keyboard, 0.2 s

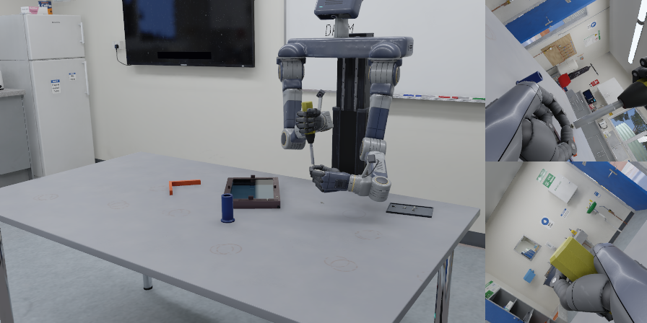R 233 264 1626, 24 -14 -96, -97 -7 -23, 0, tips 36 63 103, 20 35 71, 6 34 71, -9 29 68, -21 28 67. L 232 447 1679, -63 -22 75, 76 0 65, 0, tips 18 -40 106, 19 -52 108, 7 -45 63, -10 -43 56, -22 -41 51. Base. Camera 602, -1 24 97, 100 2 0

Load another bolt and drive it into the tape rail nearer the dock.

L> r2 w1
